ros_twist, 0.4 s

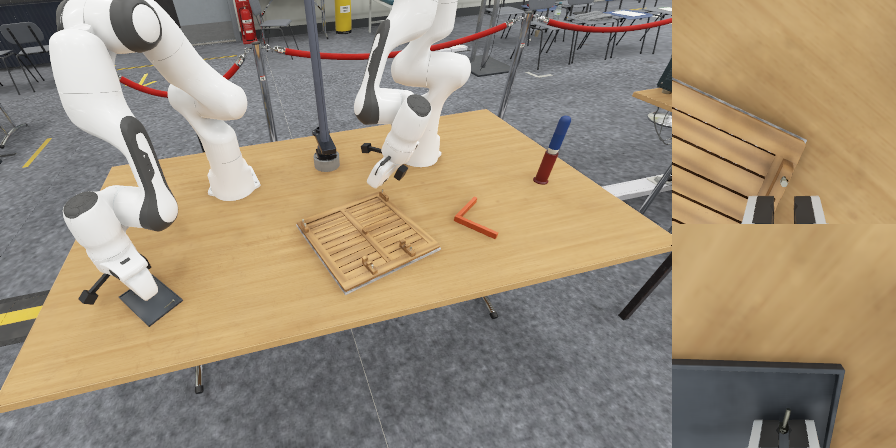R 477 -613 779, 0 -1 -100, -75 -66 0, 6. L 284 129 848, -26 -21 -94, -64 77 0, 12. Camera 1155 -205 1467, -74 14 -65, 23 97 -5

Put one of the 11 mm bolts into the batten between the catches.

right_twist: {linear: {x: 0.000, y: 0.000, z: -0.004}, angular: {x: 0.00, y: 0.00, z: 0.00}}
right_gripper: {position: 0.000}
left_twist: {linear: {x: 0.000, y: 0.000, z: 0.000}, angular: {x: 0.00, y: 0.00, z: 0.00}}
left_gripper: {position: 0.012}
